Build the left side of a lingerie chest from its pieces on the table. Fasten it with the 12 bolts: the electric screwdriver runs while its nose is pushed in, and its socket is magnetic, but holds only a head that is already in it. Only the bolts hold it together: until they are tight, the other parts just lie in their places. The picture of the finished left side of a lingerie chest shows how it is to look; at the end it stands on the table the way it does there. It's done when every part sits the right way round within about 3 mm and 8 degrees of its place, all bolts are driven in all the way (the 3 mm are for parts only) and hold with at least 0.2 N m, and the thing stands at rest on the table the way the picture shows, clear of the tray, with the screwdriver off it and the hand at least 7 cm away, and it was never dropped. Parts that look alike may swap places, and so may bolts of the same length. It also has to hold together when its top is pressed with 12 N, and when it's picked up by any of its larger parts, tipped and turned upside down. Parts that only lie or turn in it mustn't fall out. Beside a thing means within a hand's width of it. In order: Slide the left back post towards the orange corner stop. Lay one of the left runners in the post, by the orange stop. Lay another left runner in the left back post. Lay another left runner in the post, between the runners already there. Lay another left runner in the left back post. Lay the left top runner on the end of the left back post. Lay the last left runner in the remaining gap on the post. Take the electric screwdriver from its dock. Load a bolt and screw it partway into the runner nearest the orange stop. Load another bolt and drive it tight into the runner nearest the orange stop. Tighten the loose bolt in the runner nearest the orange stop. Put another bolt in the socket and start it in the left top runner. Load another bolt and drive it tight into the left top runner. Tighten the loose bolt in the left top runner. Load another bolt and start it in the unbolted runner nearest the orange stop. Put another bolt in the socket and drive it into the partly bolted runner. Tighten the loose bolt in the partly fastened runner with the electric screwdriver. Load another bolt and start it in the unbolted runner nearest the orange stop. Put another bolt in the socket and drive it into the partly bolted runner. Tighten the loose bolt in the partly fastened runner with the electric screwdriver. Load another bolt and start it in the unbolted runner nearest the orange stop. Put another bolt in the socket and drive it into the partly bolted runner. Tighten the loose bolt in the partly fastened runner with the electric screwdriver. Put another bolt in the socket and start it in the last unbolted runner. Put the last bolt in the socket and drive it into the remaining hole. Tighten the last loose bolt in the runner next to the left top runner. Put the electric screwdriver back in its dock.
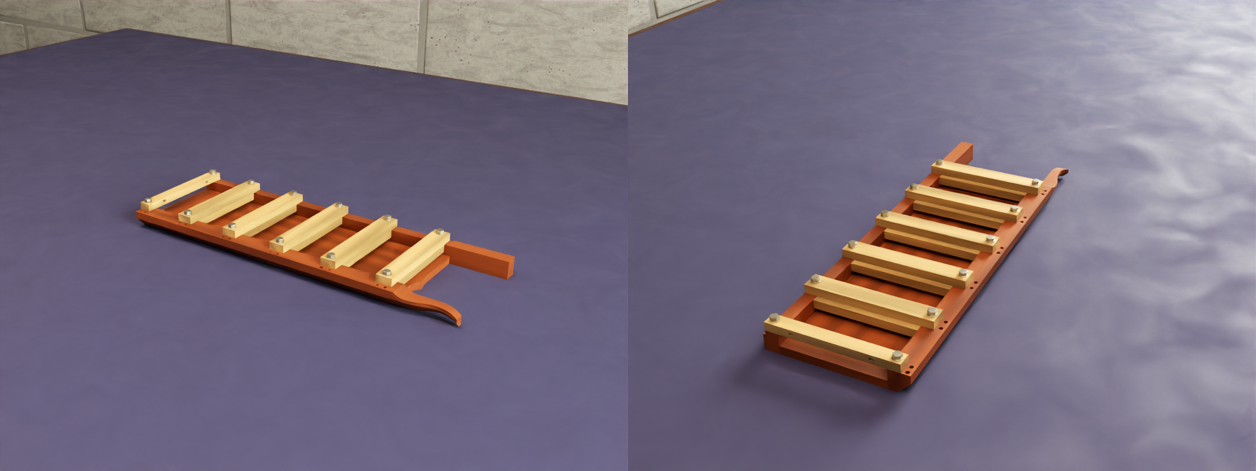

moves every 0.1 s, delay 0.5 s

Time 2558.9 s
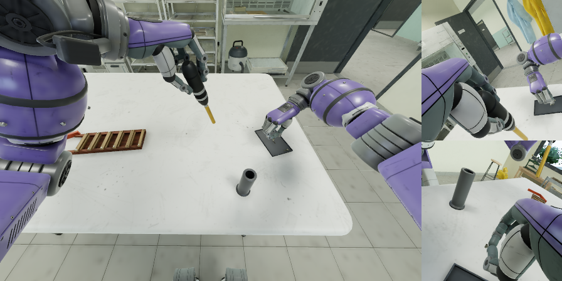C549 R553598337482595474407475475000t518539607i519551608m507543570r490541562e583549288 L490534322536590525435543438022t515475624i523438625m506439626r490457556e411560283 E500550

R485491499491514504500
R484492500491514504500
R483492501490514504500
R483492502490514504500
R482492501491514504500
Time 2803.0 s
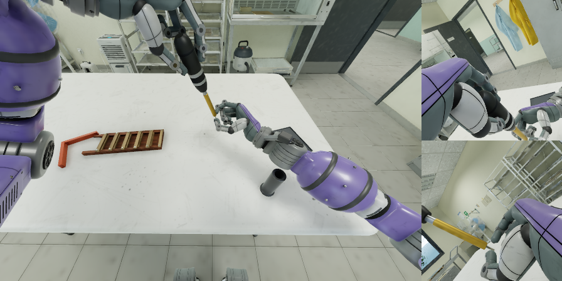C551 R502570330400505504503475597006t517531607i518561608m507543572r490540565e602581253 L491528320539590519427542446022t516475624i525438625m507439625r490457556e411554286 E500550

hold
R501499500t500496500i500504500 L499498499
R503497500t499494500i499506500 L498495498
R506495500t499496500i499503500 L498492498
R510492500t498493500i499506499 L497489498
R508494502500501499500i500505499 L493492499
R495500508499502497500t500496500 L486501503
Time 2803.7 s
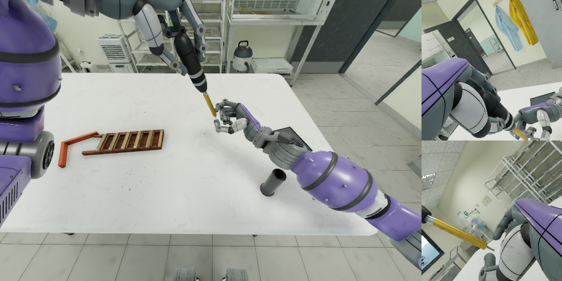C551 R502570330400505504503475597014t517526606i517568608m506543574r490540566e602580253 L491528320539590519427542446022t516475624i525438625m507439625r490457556e411554286 E500550

R481508515497504495500i500502500 L477511509
R471515523495505492500 L469517515
R466517527494505489500e483482543 L463519518
R464516529493504487500 L460522520
R461514531492503486500 L458523521
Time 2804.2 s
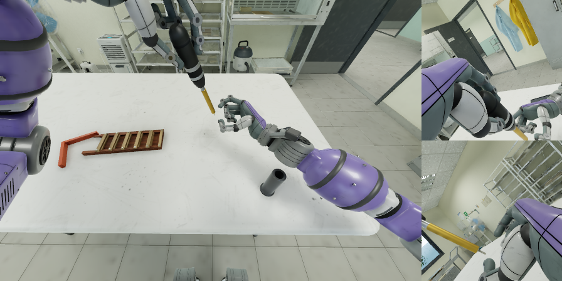C551 R505568330400506505503475597027t515517607i516576607m506543574r490540566e604577254 L489525319539590519427542446022t516475624i525438625m507439625r490457556e410553286 E500550

R460514531491499486500 L458521520500500499500
R460513529492496486500 L459519519
R463513526493494487500 L460519518
R465512523493493489500 L460520517
R468510521495493491500 L459520517500500500500e496507491
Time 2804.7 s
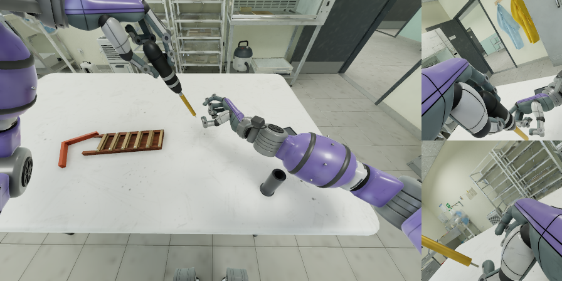C551 R488576344403523511507484598028t516517607i516577607m506543574r490540566e594568276 L471535328539590519427542446022t516475624i525438625m507439625r490457556e401561275 E500550

R473507518497494493500 L457521517
R481506515498495495500 L458522517
R487503511498497497500 L457523517500500500500
R494502505 L458524517
R498501501500500499500 L462525517500500500500
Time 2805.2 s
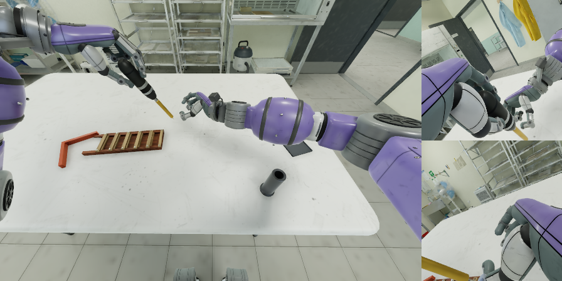C551 R471583356409542499497496600028t516517607i516577607m506543574r490540566e578552294 L452544336540590518427543447022t516475624i525438625m507439625r490457556e397564268 E500550

L469525515
L478526511500500500500
L486526507
L493524503
L497519502
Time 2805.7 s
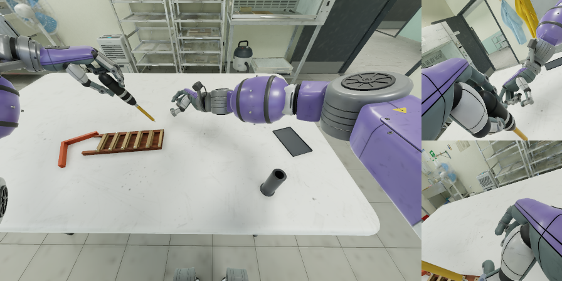C551 R462586362413548490489500599028t516517607i516577607m506543574r490540566e563540300 L430556345541589518427544447022t516475624i525438625m507439625r490457556e395565266 E500550

L499512501
L500505500
hold
hold
hold
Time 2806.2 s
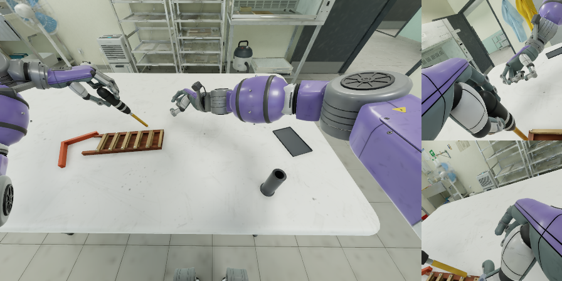C551 R462586362413549491489500599028t516517607i516577607m506543574r490540566e563540300 L419570350541589518428544447022t516475624i525438625m507439625r490457556e397566266 E500550

hold
hold
hold
hold
hold
hold
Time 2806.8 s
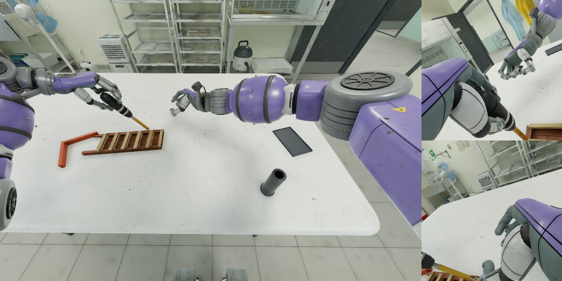C551 R462586362413549491489500599028t516517607i516577607m506543574r490540566e563540300 L419573350541589518428544447022t516475624i525438625m507439625r490457556e397567266 E500550

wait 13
Lm498512495
hold
hold
Lm500510496
hold
hold
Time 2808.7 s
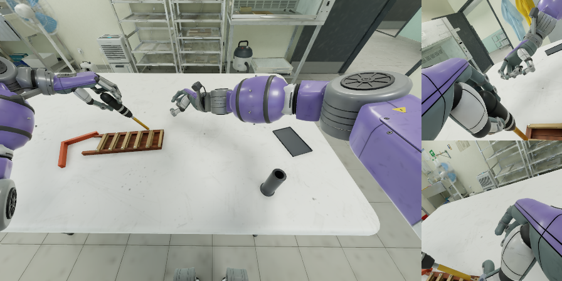C551 R462586362413549491489500599028t516517607i516577607m506543574r490540566e563540300 L419573350541589518428544447021t516475624i525438625m506439625r490457556e397567266 E500550

hold
Lm500511495
hold
hold
hold
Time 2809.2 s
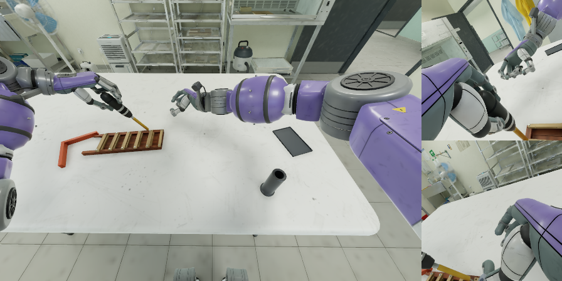C551 R462586362413549491489500599028t516517607i516577607m506543574r490540566e563540300 L419573350541589518428544447021t516475624i524437625m505439626r490457556e397567266 E500550

hold
hold
hold
Lt500479494
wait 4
Li498509497
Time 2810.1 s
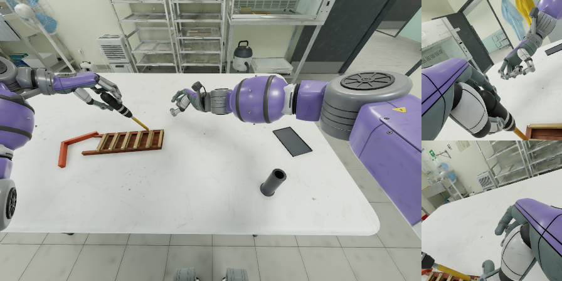C551 R462586362413549491489500599028t516517607i516577607m506543574r490540566e563540300 L419573350541589518428544447021t516475624i524437625m505439626r490457556e397567266 E500550

L500500501m501511495
L500500503
L501501504
L501500503
Lm499512494
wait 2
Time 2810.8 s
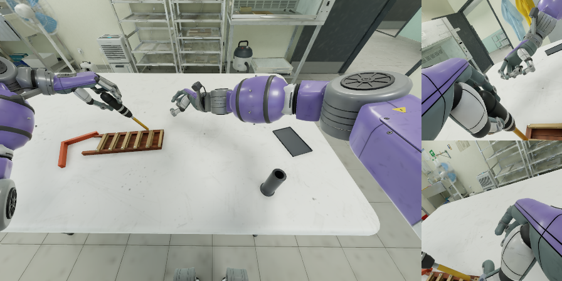C551 R462586362413549491489500599028t516517607i516577607m506543574r490540566e563540300 L419573351541589518428544447021t515475624i524437625m505439626r490457556e397567266 E500550

Lm500511495
hold
hold
hold
hold
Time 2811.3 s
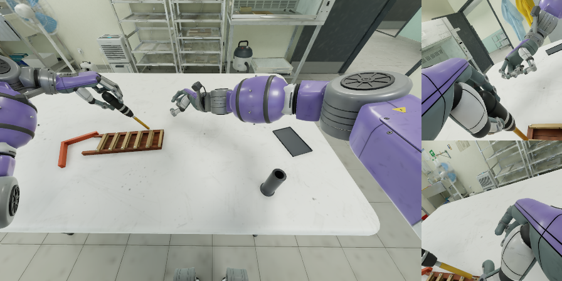C551 R462586362413549491489500599028t516517607i516577607m506543574r490540566e563540300 L419573352541589518428544447021t515475624i524437625m505439626r490457556e398567267 E500550

hold
hold
hold
hold
hold
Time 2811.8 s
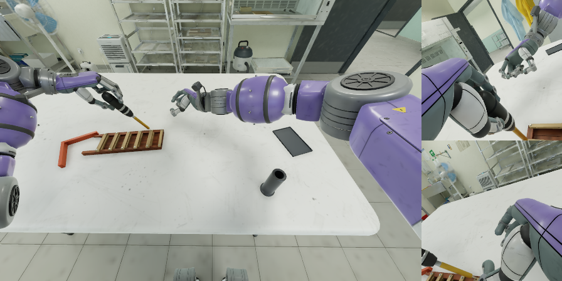C551 R462586362413549491489500599028t516517607i516577607m506543574r490540566e563540300 L419573352541589518428544447021t515475624i524437625m505439626r490457556e398567267 E500550

hold
hold
hold
hold
hold
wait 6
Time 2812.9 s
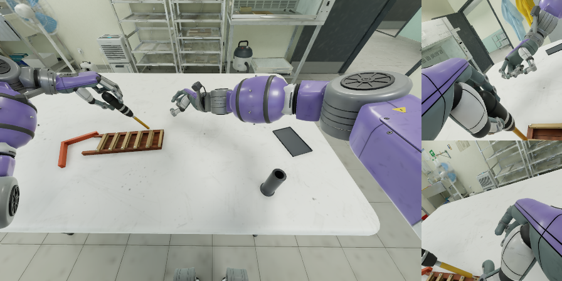C551 R462586362413549491489500599028t516517607i516577607m506543574r490540566e563540300 L419573352541589518428544447021t515475624i524437625m505439626r490457556e398567267 E500550

hold
hold
hold
hold
hold
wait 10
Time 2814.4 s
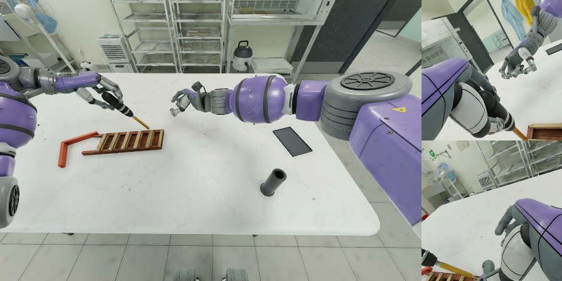C551 R462586362413549491489500599028t516517607i516577607m506543574r490540566e563540300 L419573352541589518428544447021t515475624i524437625m505439626r490457556e398567267 E500550

hold
L500500499
Lt500479494
L500500499
L501500499
hold
L501501499
L500502500
L500502500
hold
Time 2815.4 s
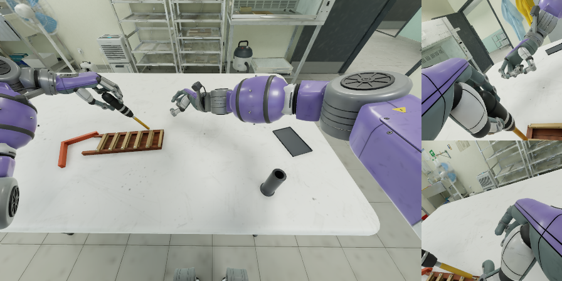C551 R462586362413549491489500599028t516517607i516577607m506543574r490540566e563540300 L419574351541589518428544447021t515475624i524438625m505439626r490457556e398567266 E500550

hold
hold
hold
hold
Lt501479494
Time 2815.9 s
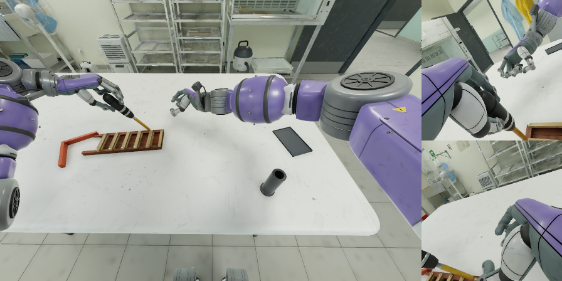C551 R462586362413549491489500599028t516517607i516577607m506543574r490540566e563540300 L420575351541589518428544447021t515475624i524438625m505439626r490457556e398568266 E500550

Lm500512494
hold
hold
hold
hold
